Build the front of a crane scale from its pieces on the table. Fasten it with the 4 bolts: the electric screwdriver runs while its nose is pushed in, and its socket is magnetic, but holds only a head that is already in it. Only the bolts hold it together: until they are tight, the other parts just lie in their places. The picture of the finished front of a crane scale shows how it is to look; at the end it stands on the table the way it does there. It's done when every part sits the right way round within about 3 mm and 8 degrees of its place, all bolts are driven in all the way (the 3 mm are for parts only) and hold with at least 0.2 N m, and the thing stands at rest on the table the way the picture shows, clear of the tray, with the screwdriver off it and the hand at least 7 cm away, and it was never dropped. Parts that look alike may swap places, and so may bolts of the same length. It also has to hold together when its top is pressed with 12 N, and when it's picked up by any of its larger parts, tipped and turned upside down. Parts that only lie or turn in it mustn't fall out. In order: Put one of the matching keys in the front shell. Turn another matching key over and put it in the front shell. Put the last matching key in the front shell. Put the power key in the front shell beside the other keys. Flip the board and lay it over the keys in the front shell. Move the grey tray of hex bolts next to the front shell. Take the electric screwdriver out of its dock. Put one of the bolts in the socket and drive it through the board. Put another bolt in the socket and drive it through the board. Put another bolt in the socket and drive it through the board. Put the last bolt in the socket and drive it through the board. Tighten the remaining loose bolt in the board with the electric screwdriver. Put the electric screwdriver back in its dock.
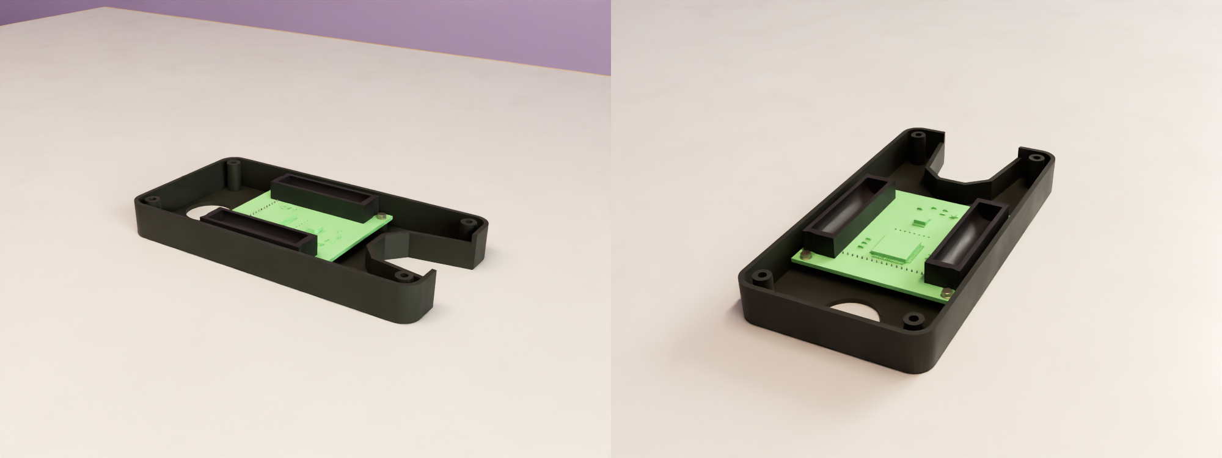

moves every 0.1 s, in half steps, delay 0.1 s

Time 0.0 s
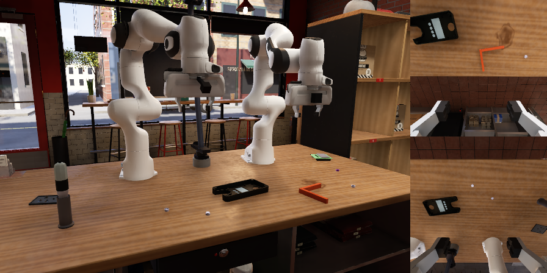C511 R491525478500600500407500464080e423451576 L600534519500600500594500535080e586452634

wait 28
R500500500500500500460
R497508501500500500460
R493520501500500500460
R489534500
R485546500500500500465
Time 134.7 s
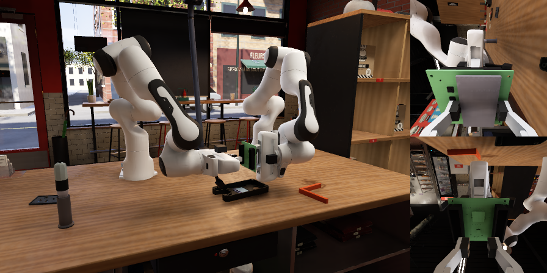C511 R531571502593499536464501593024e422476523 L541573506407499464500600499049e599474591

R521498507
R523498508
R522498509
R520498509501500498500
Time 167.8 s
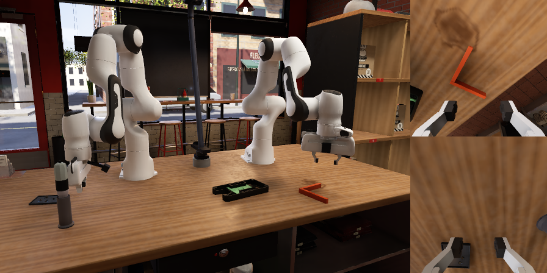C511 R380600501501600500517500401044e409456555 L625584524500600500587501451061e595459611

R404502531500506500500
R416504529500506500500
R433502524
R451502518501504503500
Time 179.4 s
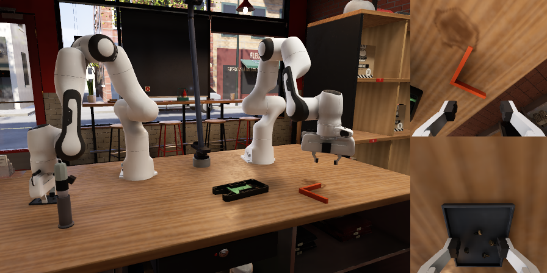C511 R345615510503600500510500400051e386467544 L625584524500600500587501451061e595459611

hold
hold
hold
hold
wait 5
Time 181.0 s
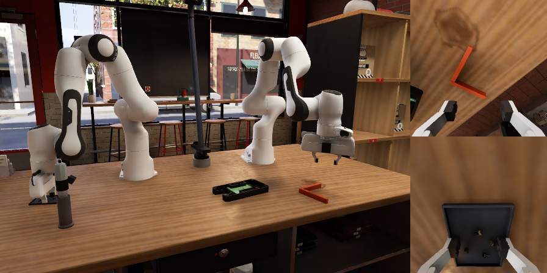C511 R345615510503600500510500400051e386467544 L624584524500600500587501451061e595459611

hold
hold
hold
hold
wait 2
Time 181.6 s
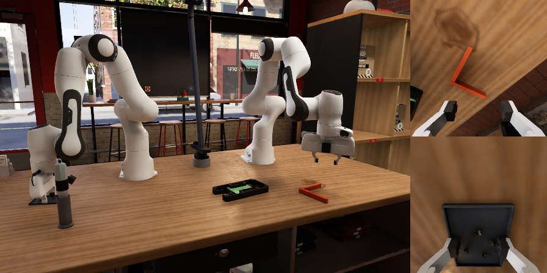C511 R345615510502600500510500400051e386467544 L624584524500600500587501451061e595459611

hold
hold
hold
hold
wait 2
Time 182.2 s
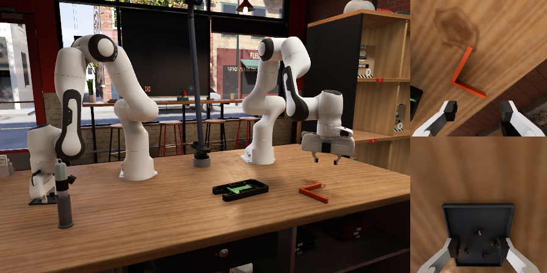C511 R345615510502600500510500400051e386467544 L624584524500600500587501451061e595459611

hold
hold
hold
hold
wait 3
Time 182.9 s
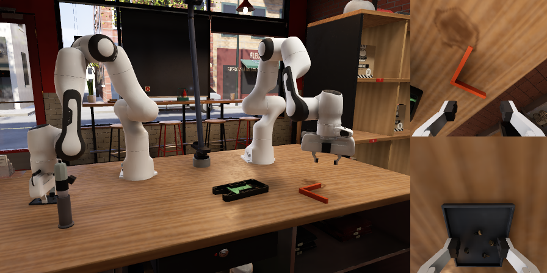C511 R345615510502600500510500400051e386467544 L624584524500600500587501451061e595459611

hold
hold
hold
hold
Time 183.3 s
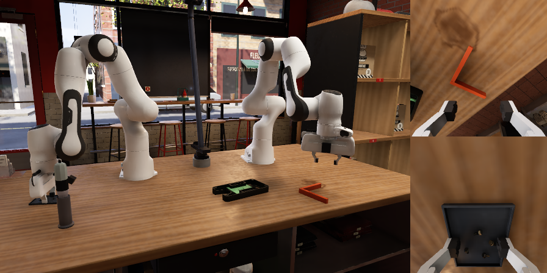C511 R345615510502600500510500400051e386467544 L624584524500600500587501451061e595459611

hold
hold
hold
hold
hold
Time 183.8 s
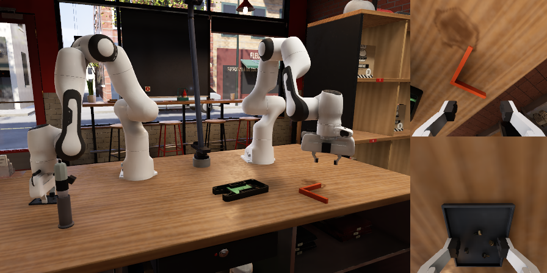C511 R345615510502600500510500400051e386467544 L624584524500600500587501451061e595459611

hold
hold
hold
hold
hold
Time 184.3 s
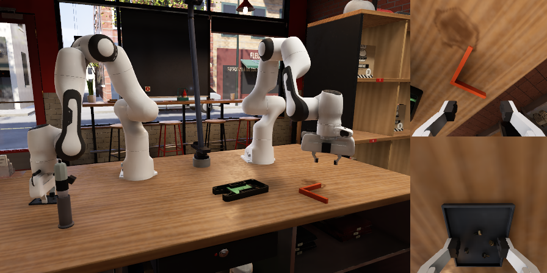C511 R345615510502600500510500400051e386467544 L624584524500600500587501451061e595459611

hold
hold
hold
hold
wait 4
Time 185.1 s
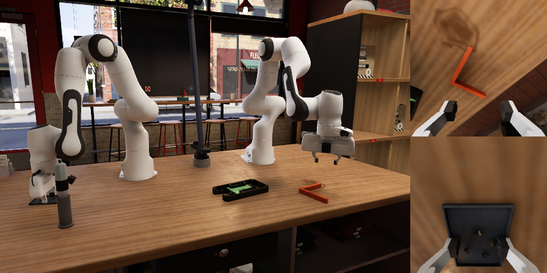C511 R345615510502600500510500400051e386467544 L624584524500600500587501451061e595459611

hold
hold
hold
hold
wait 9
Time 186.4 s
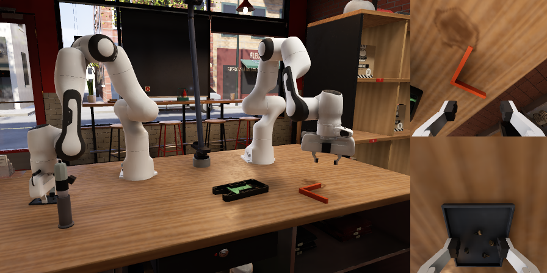C511 R345615510502600500510500400051e386467544 L624584524500600500587501451061e595459611

hold
hold
hold
hold
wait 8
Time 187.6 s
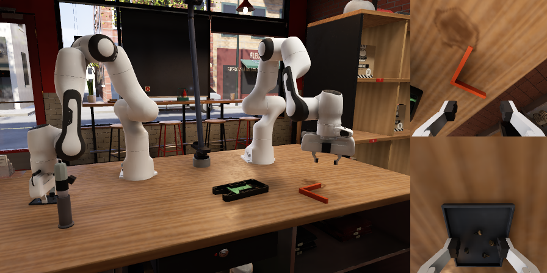C511 R345615510502600500510500400051e386467544 L624584524500600500587501451061e595459611

hold
R501502498
R500496500
R500492500
R500488500
R498484499
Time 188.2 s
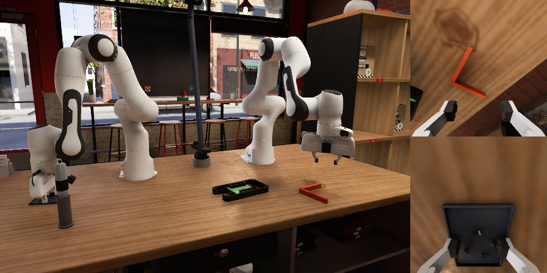C511 R345615510503600500510500401051e386467544 L625584524500600500587501451061e595459611

R498480499
R499474497
R499472497
hold
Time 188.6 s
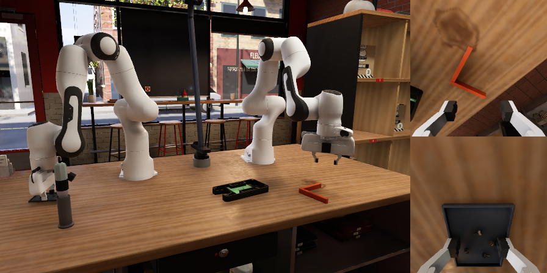C511 R345611510503600500510500401051e388465546 L625584524500600500587501451061e595459611

R500492500
hold
hold
R500494500
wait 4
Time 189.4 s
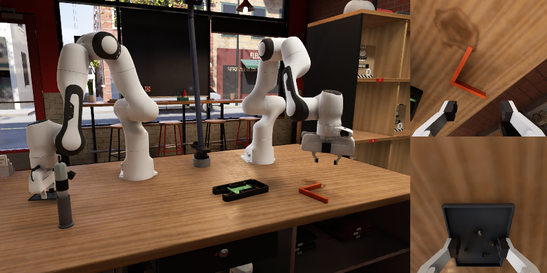C511 R345610510503600500510500401051e389464547 L625584524500600500587501451061e595459611

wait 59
R500492500
R500484500
R500474500
R501466498
R510462498500498500500
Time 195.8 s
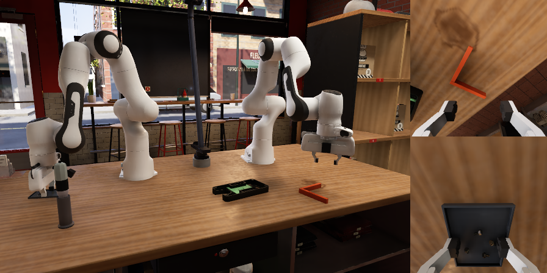C511 R345608510503600500510500401051e390463549 L625584524500600500587501451061e595459611

R528460495499492502500
R550464491499486502500
R572476485500478500500
R581486483500474500500
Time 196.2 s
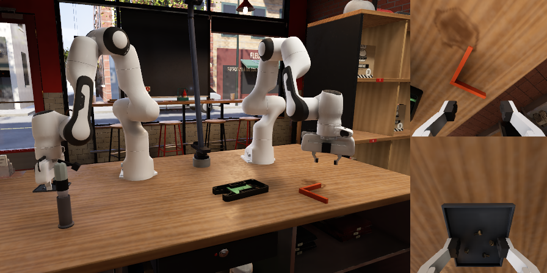C511 R353601508502600500517499402051e396458554 L625584524500600500587501451061e595459611

R587492481500474500500
R587492481500474500500
R588496483500474500500
R588498483500474500500
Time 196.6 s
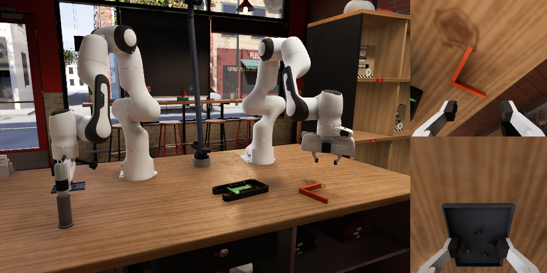C511 R371600505502600500536500407051e403456557 L624584524500600500587501451061e595459611

R590500482501472498500
R589496479498472499500
R589496479498474499500
R587496479500474500500
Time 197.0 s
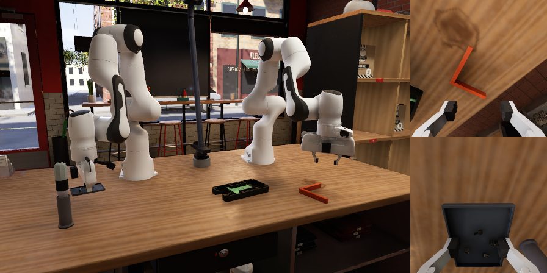C511 R390601501502600500554499416051e408455557 L625584524500600500587501451061e595459611

R590496478501474498500
R589496479501474498500
R589494479500474500500
R589492479500474500500
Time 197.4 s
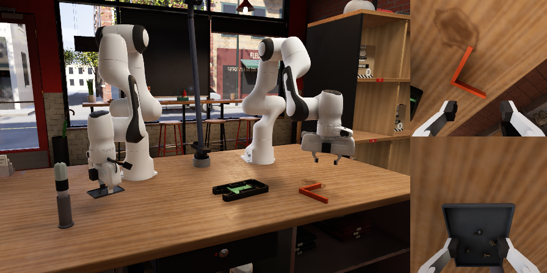C511 R409601497502600501569500428051e413455555 L625584524500600500587501451061e595459611

R590490478500472500500
R589492479500472500500
R590494482500474500500
R590496482500474500500
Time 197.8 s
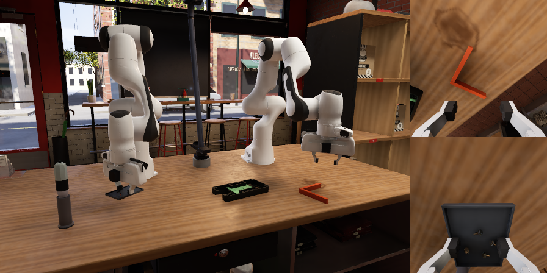C511 R428600492501600501582500443051e418456554 L625584524500600500587500451061e595459611

R589496479499474497500
R589496479499474497500
R589498479500474500500
R591498480500472500500
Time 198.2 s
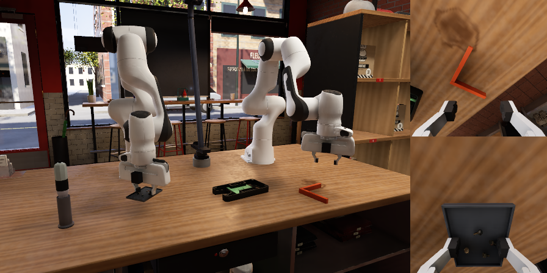C511 R447601489501600502591500459051e422458550 L625584524500600500587500451061e595459611

R589494479501472498500
R588492481499474497500
R588492481498474499500
R588494483500474500500
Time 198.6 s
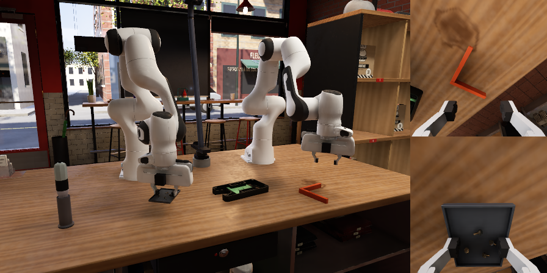C511 R466601485500600502598500478051e427460545 L625584524500600500587500451061e595459611

R588492483501474498500
R588494481499474497500
R589496479499474497500
R589498479500474500500
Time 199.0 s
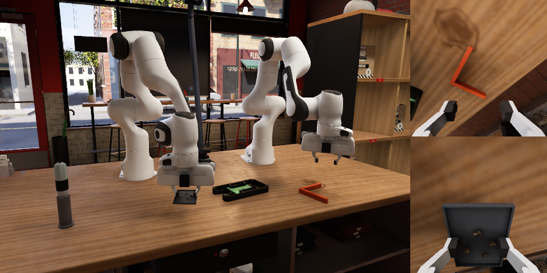C511 R485601481500600502600500498051e432464539 L625584524500600500587500451061e595459611

R590494484500474500500
R592492494499474497500
R591494500499476497500
R592496509498476499500
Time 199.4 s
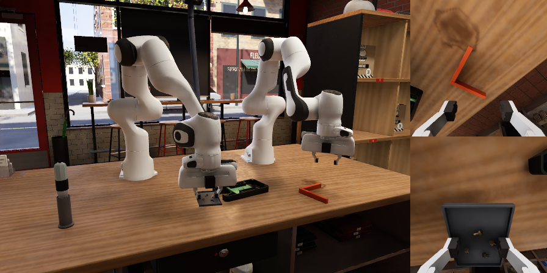C511 R503601478500600503599500517051e439470534 L624584524500600500587500451061e595459611

R590494519498478499500e538518497
R589492527501478498500
R588494529500478500500
R588494529498478499500
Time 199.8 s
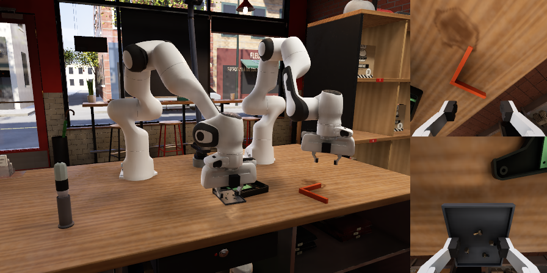C511 R522601482499600503594500533051e446475531 L624584524500600500587500451061e595459611

R588496529498478499500
R586496528501480498500
R588498529501478498500
R590498530499478497500
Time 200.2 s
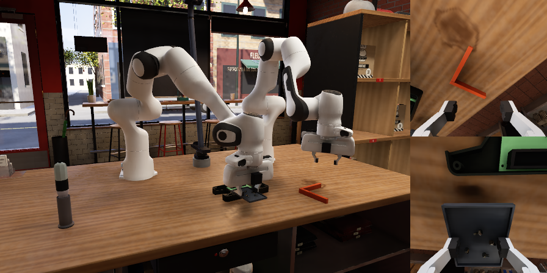C511 R541601489499600503588500548051e454481530 L625584524500600500587500451061e595459611

R590498530498478499500
R585500530498480499500
R576510526501482498500
R559522521501486498500
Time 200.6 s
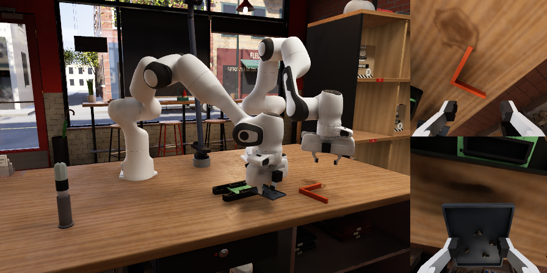C511 R559602495498600502579500561051e464489530 L624584524500600500587500451061e595459611

R532530512498492499500
R511530505
R501526498
R501518498501500498500
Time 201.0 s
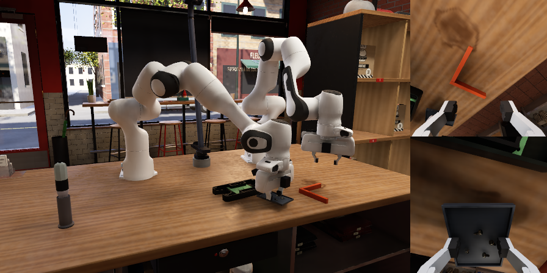C511 R565610497498600502576500565051e470497530 L625584524500600500587500451061e595459611

R500510500
R499506497
R499504497
R500502500
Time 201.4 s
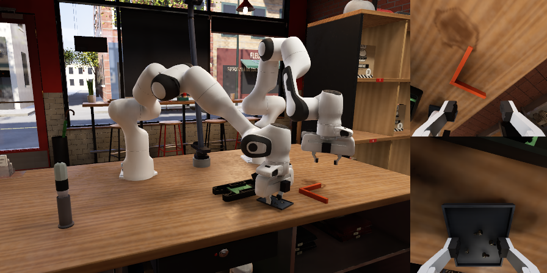C511 R565613497499600502576499565051e470500529 L625584524500600500587501451061e595459611

R499500502
hold
R498498499
hold
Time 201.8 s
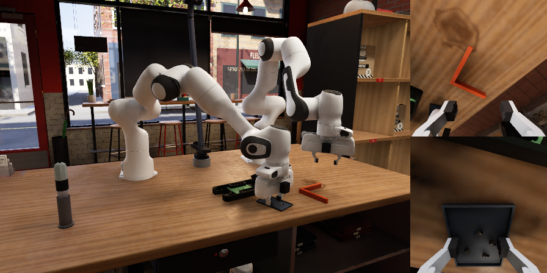C511 R565614497499600502576499565051e471501529 L625584524500600500587501451061e595459611

R500498500
hold
R500498500
hold
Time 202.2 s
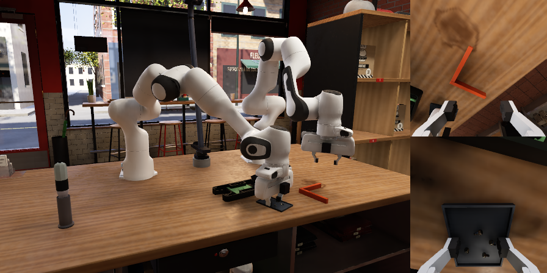C511 R565615497499600502576499565051e471501529 L625584524500600500587501451061e595459611

hold
hold
hold
hold
hold
hold
hold
hold
hold
hold
hold
hold
hold
hold
hold
hold
hold
R500496500
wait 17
R500496500500500500496
hold
hold
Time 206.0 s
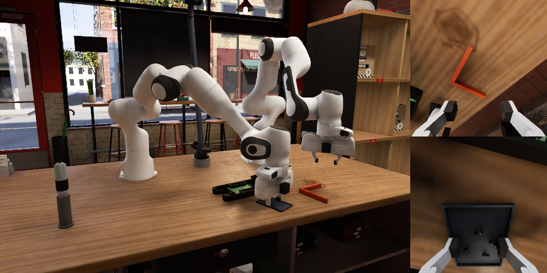C511 R565614497499600502576500565047e471501529 L625584524500600500587501451061e595459611

hold
hold
hold
hold
hold
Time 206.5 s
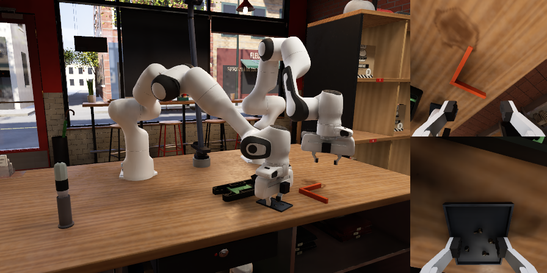C511 R565614497499600502576500565047e471501529 L625584524500600500587501451061e595459611

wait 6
R500492500
R500478500
R499458497
R496444498500502500500
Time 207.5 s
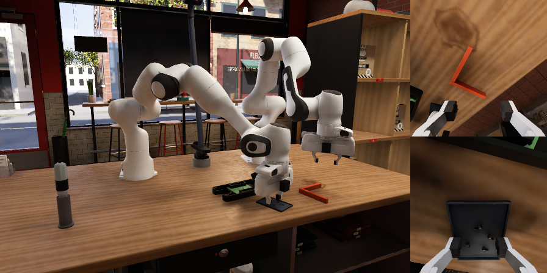C511 R565611497499600502576500565047e470499529 L625584524500600500587501451061e595459611

R479432498500510500500
R455428494500522500509e463432521
R427438482500534500500
R407454478499540502500
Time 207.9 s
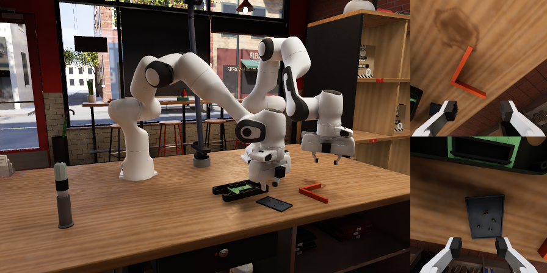C511 R558597496500600501582500557047e464489532 L625584524499600500587501451061e595459611

R395466475501544503500
R397468476501544503500
R395468475501546503500
R397468477500546500500
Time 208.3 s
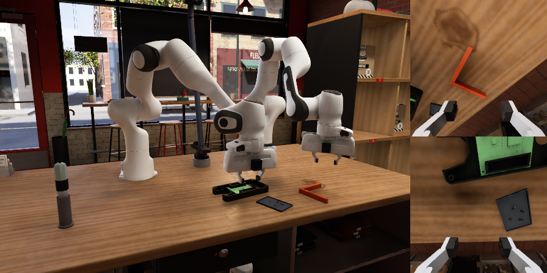C511 R538590491499600501596500528056e453475537 L625584524500600500587501451061e595459611

R397468477500546500500
R395470477501546503500
R395470477501546503500
R395468477499546502500
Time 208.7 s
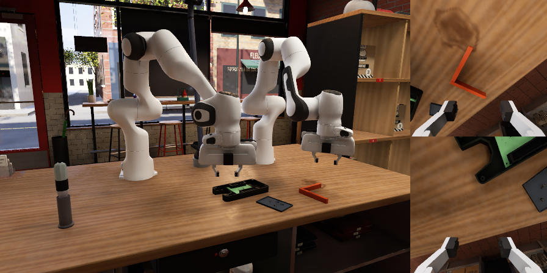C511 R516583486500600501600500494056e442464544 L625584524500600500587501451061e595459611

R395466477499544502500
R397464477501544503500
R398466480502546501500
R399468481500546500500
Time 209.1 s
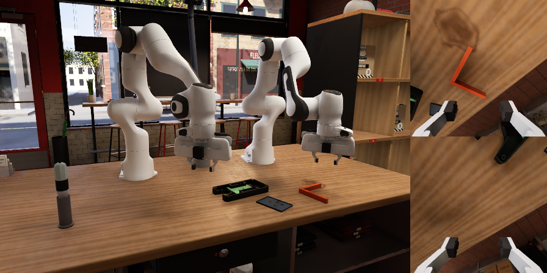C511 R494576482500600501593500462056e434457554 L625584524500600500587501451061e595459611

R398470480499546502500
R398470480499546502500
R397470477501546503500
R399470476501544503500
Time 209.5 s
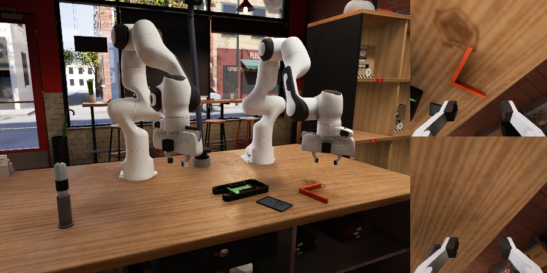C511 R472569478500600500574500433056e427453564 L625584524500600500587501451061e595459611

R399468476500544500500
R399466476500544500500
R399468476499544502500
R399470476499546502500
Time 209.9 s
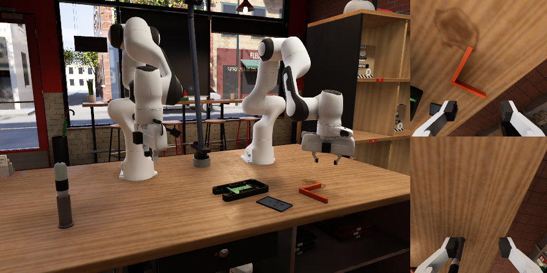C511 R451563473500600500549500413056e423452570 L625584524500600500587501451061e595459611

R399470476500546500500
R399468476500544500500
R398470478499542502500
R398472480499542502500
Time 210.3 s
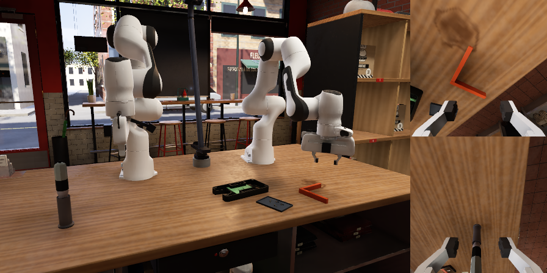C511 R430556468500600500517500401056e420451573 L625584524500600500587501451061e595459611

R398480480500534500500
R397488477500524500500
R399500476500514500500
R403508478499506502500
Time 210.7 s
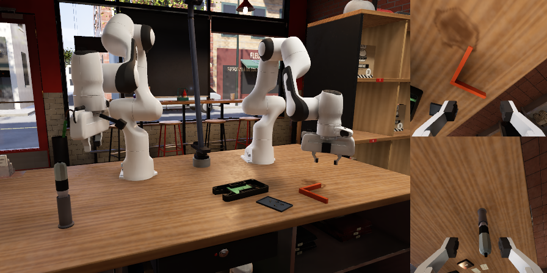C511 R408552463500600500494500400056e417451572 L625584524500600500587500451061e595459611

R418512484499502502500
R437510488
R456506492
R468504493
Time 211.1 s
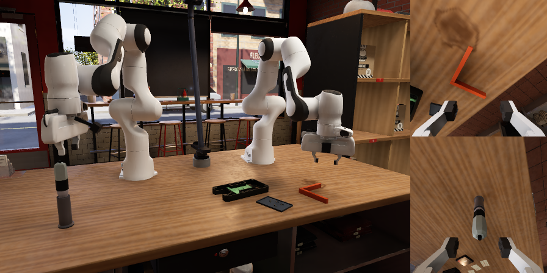C511 R392554460500600500493500400056e414452566 L625584524500600500587500451061e595459611

R478504495
R484502497
hold
hold
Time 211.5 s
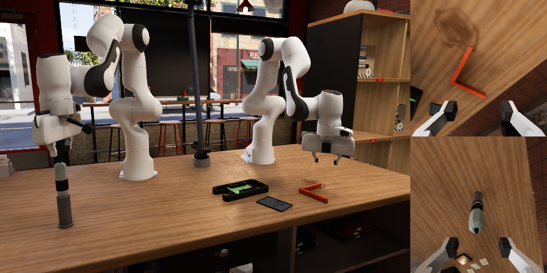C511 R387555459500600499493499400056e413453564 L624584524500600500587500451061e595459611

R500500500
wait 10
R500500500500500500503
R497504501
R495512502500496500500
R492522503503494499495
